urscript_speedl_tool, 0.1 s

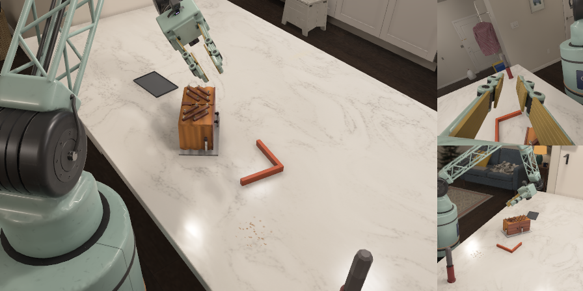R -26 549 948, 38 18 -91, -85 45 -27, 32. Base. Camera 822, 0 65 76, 100 0 0

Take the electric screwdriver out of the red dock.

speedl(in_tool([0.038, -0.054, 0.205, -0.59, -0.07, 0.59]), a=5)
rq_move(203)
set_base([0.000, 0.000, 0.00])
